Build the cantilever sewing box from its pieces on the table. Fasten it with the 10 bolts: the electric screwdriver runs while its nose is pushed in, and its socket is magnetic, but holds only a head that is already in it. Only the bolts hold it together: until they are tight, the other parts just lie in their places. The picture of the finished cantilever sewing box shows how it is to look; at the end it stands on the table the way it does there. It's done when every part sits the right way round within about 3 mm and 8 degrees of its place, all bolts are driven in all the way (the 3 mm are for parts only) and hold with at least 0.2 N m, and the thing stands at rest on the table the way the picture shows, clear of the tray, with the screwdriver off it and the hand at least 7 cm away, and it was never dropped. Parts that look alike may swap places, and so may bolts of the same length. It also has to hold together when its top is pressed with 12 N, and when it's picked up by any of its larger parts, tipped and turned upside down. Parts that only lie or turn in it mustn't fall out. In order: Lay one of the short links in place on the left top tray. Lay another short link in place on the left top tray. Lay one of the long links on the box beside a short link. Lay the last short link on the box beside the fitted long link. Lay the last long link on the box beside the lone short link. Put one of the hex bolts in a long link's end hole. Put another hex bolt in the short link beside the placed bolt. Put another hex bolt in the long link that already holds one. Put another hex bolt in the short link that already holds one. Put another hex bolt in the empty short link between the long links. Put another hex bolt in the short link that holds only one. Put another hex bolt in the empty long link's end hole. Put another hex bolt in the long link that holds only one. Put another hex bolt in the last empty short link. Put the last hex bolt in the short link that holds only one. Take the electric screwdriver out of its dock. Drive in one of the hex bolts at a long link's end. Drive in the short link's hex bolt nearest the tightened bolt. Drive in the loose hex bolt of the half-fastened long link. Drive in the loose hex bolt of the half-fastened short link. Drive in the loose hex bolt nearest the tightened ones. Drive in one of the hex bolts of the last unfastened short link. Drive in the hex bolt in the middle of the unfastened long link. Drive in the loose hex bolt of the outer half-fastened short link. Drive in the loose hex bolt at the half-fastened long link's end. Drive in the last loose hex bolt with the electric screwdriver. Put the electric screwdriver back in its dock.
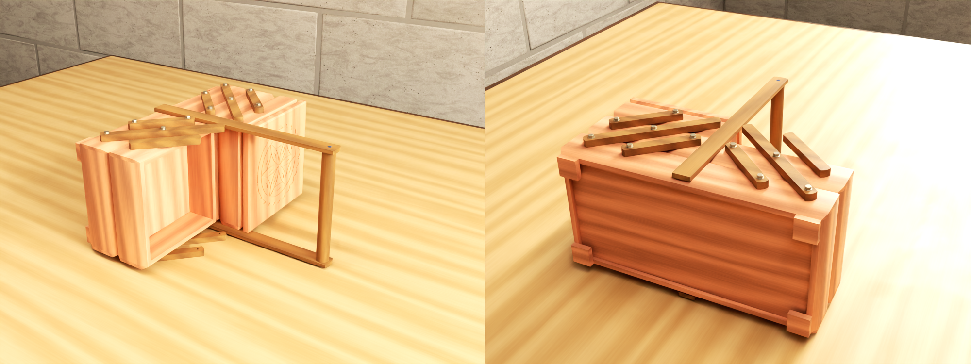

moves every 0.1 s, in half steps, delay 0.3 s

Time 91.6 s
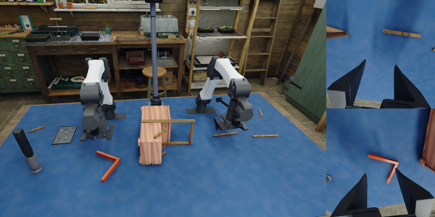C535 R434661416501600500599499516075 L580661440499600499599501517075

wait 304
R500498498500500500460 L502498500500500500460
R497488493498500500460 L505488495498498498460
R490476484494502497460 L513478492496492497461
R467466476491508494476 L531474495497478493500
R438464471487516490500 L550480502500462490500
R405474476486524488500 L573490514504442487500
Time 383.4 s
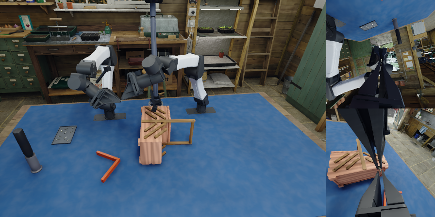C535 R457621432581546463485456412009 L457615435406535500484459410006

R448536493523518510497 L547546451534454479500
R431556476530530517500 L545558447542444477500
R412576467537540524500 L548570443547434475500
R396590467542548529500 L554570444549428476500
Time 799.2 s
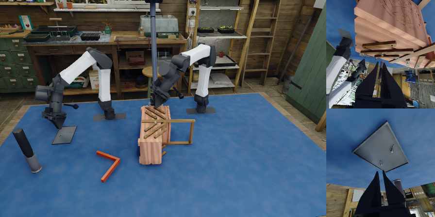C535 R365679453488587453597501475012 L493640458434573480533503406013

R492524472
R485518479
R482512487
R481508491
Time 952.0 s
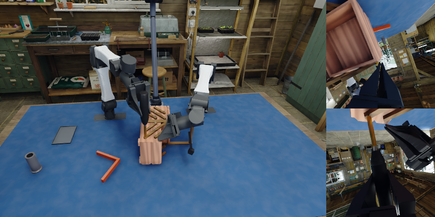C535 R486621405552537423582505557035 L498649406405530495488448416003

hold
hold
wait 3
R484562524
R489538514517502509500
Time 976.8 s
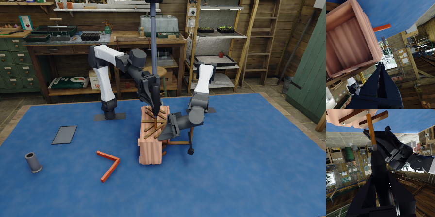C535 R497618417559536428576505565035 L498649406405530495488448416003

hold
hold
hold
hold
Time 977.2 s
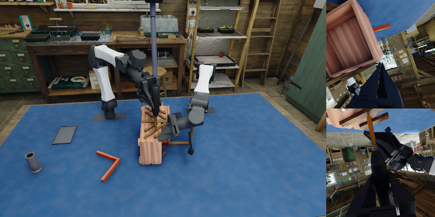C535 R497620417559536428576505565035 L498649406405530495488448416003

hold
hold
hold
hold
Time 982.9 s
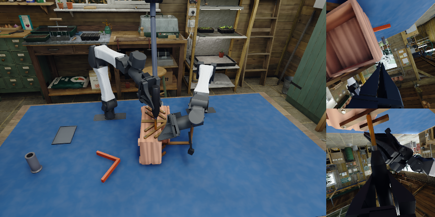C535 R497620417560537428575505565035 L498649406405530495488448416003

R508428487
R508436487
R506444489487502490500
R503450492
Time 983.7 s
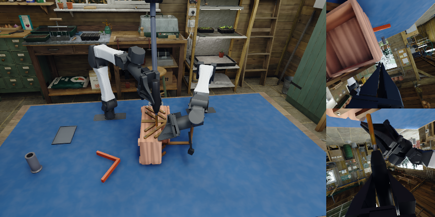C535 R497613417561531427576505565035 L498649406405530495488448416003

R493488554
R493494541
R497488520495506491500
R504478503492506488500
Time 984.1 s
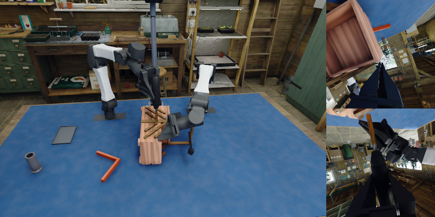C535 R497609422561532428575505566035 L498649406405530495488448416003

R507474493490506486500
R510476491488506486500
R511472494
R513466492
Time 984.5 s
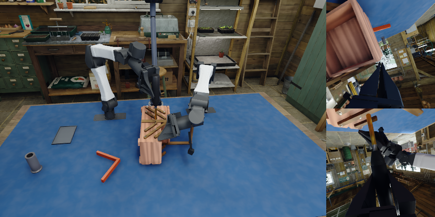C535 R496612428561535429574505567035 L498649406405530495488448416003

hold
hold
hold
hold
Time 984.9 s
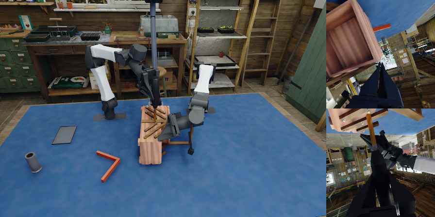C535 R496615429560536429575506566035 L498649406405530495488448416003

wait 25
R510460487
R512462488
R512466488
R510466487
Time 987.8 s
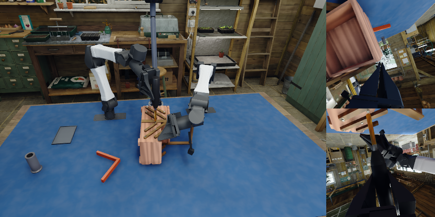C535 R496615429560535428575506566035 L498649406405530495488448416003

R510466487
R510464489
R510466489
R510470491490504486500
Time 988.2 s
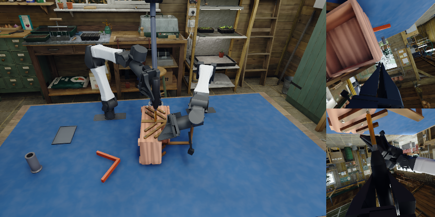C535 R496616429560536428575506566035 L498649406405530495488448416003

R508474491492504487500
R508478491494502489500
R506480491495502491500
R507482493
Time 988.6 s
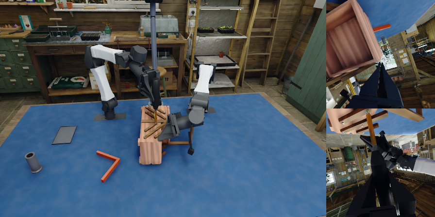C535 R496617429560535428575506566035 L498649406405530495488448416003

R507484495
hold
hold
hold
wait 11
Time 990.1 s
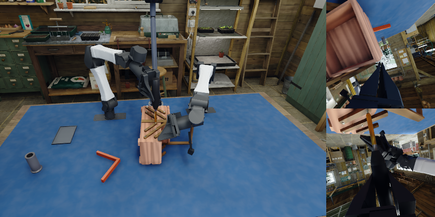C535 R496617429560535428576506565035 L498649406405530495488448416003

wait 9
R507490497499502494500
R500512500504502501500
R493538505511502508500
R486564514517500517500
R480582521523500522500
R480578523
hold
R478570521
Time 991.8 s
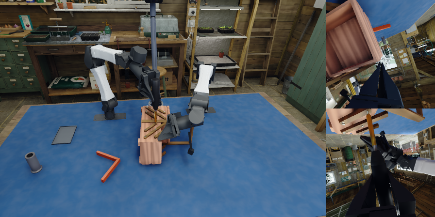C535 R496618429559535428576507565035 L498649406405530495488448416003

hold
hold
R480566523
hold
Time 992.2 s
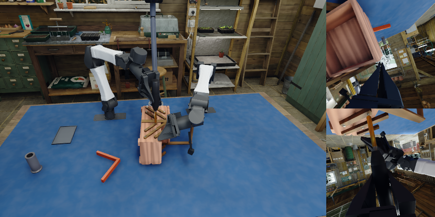C535 R496620429559536428576506565035 L498649406405530495488448416003

hold
hold
hold
hold
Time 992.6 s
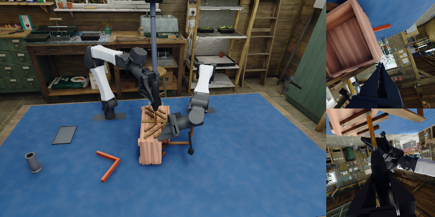C535 R496620429559536427576506565035 L498649406405530495488448416003

hold
hold
hold
hold
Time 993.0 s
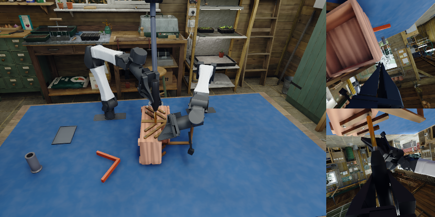C535 R496620429559536427576506565035 L498649406405530495488448416003

hold
hold
hold
hold
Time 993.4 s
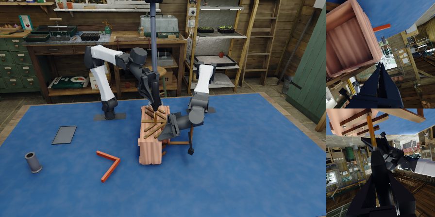C535 R496620429559536427576506565035 L498649406405530495488448416003

hold
hold
hold
hold
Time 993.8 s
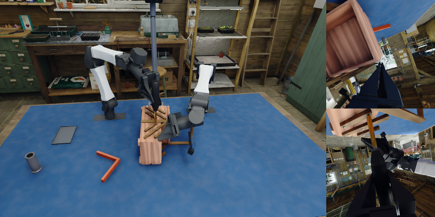C535 R496620429559536427576506565035 L498649406405530495488448416003

hold
hold
hold
hold
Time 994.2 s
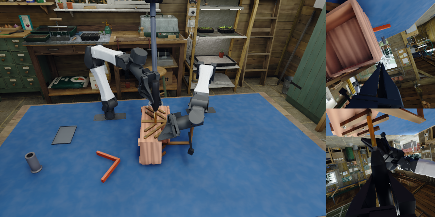C535 R496620429559536427576506565035 L498649406405530495488448416003

hold
hold
hold
hold
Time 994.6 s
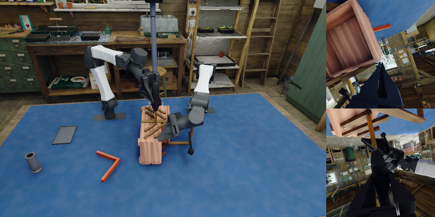C535 R496621429559536428576506565035 L498649406405530495488448416003

hold
hold
hold
hold
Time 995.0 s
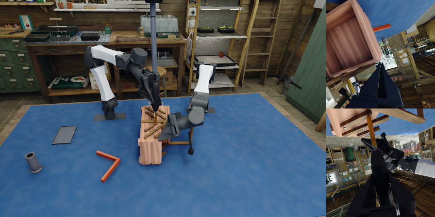C535 R496621429559536428576506565035 L498649406405530495488448416003

hold
hold
hold
hold
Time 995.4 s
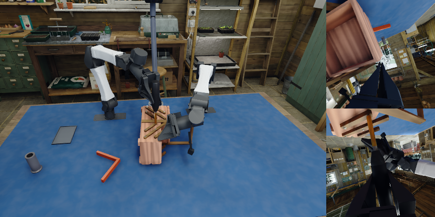C535 R496621429558536428576506565035 L498649406405530495488448416003

hold
hold
hold
hold
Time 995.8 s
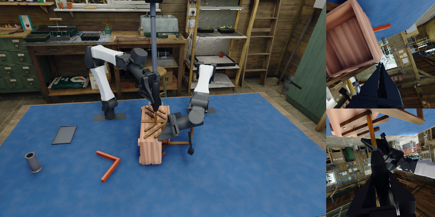C535 R496621429559536428576507565035 L498649406405530495488448416003

hold
hold
hold
hold
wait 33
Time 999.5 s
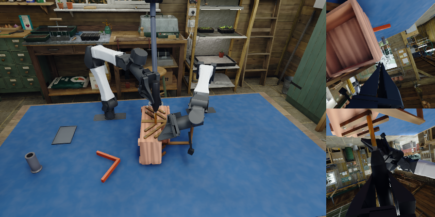C535 R496621429559536428576507565035 L498649406405530495488448416003

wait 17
R485544518516500515500
R494514509507500505500
R502484500499500496500
R507458495492502487500
R510442491487502482500
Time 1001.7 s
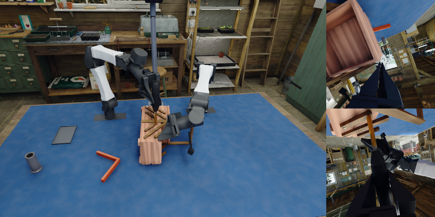C535 R496621429559536428576507565035 L498649406405530496488448416003

R512438490
R512432490487502482500
R512432490
R510444489
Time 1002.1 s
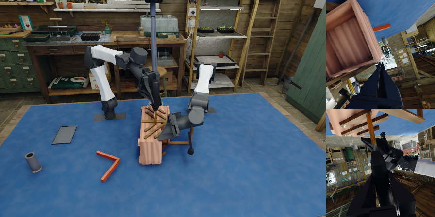C535 R496619429559535428576506565035 L498649406405530496488448416003

R508456491492502488500
R507458495493502491500
R506452503495502491500
R503452517497502493500 L517548509519488483500
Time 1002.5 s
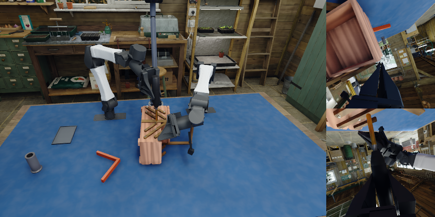C535 R497614429560532427576505565035 L498649406405530496488448416003

R496460538 L512530504512492488500
R492476549499504496500 L508512501507494493500
R486488550498506498500 L502498500501496496500
R489492533497508495500 L498488500498498500500
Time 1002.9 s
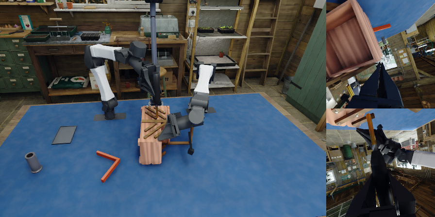C535 R497610431561532427575505566035 L498649406405530495488448416003

R494490513495508491500 L498482500
R500484498492508487500 L498478500
R505480493 L500474500
R511476494 L504470503504496499500
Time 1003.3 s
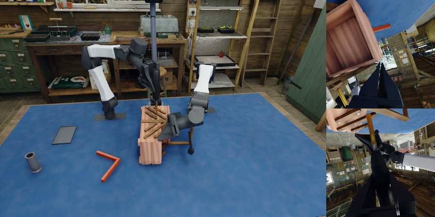C535 R496611439562534429574505567035 L497648406405530495488447416004

R513472492 L507470505515492496500
R513466492 L511472510529486495500
R512464490 L513484516548480494500
L516494527564476494500
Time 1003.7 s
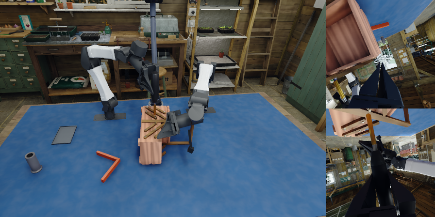C535 R495615440560536428575507566035 L497644405405529494488446417004

L518494537578472495500
L518490550586470496500
L516486559590468497500
L517482570594468495500
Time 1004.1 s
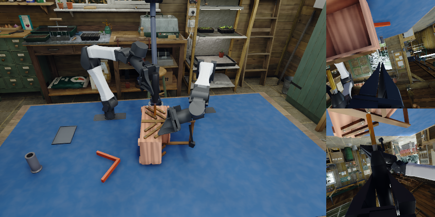C535 R495615441560536428575506566035 L498640406405531493494460409004

L514478575594468495500
L513476579596470496500
L510478587596470494500
L510488587599472492500
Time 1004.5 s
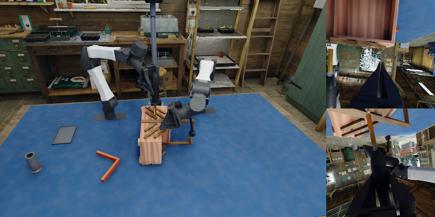C535 R495615440560535428575506565035 L500637413406535493506496400004

L509500583599472488500
L507512578600474486500
L506518576598474482500
L504524572596476482500
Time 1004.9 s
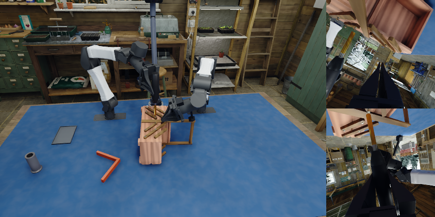C535 R495615440560535428575506565035 L501634422407538496516530406004

L505524566590478481500
L503526557578480483500
L496528546561484484500
L492530535545488487500
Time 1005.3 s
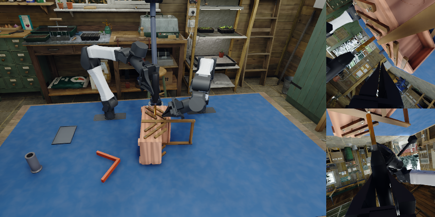C535 R495615440560535428575506565035 L501636433410543505529568432004

L492528521
L492524511515494494500
L489518504
L488514500
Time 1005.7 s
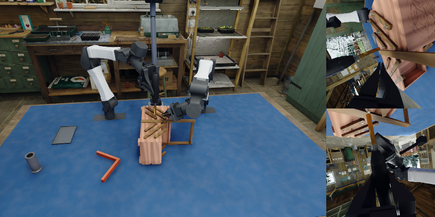C535 R495615440560535428575506565035 L501639439412546512536581454004

L488508498
L490506496
hold
hold
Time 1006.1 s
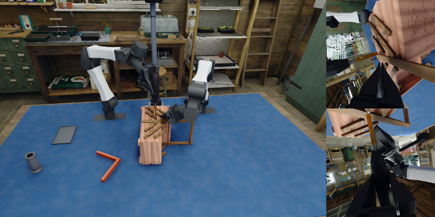C535 R495615440560535428575506565035 L500643441413547514539584461004

hold
hold
hold
hold
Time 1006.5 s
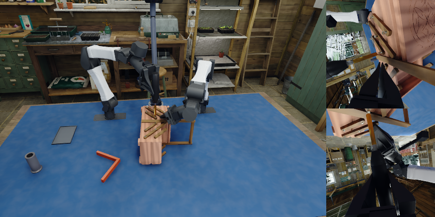C535 R495615440560535428575506565035 L499644441413547514539584461004

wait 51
L500500498
R514462490 L500506498
R516466490 L500512498
R516468488 L500514498
R514470488 L500512498
R512470488 L499508496
R512470488 L499508496
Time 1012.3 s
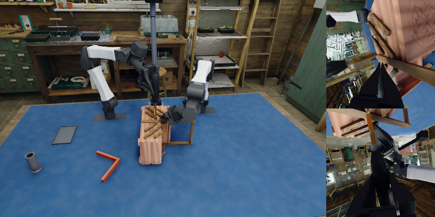C535 R496615441560535428575506566035 L499644441413547514539584461004

R510472489492504485500 L501512494497498495500
R510474489494504487500 L505518493495498491500
R510476491 L508526491496496487500
R508480491496504489500 L512534488494496485500
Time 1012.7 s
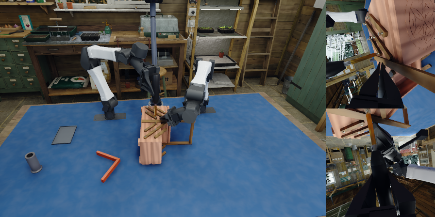C535 R496617441560535428575506566035 L499646441413547514539584461004

R507482493 L514542486493496481500
R507484493495502491500 L516548487491496478500
L516548487
hold
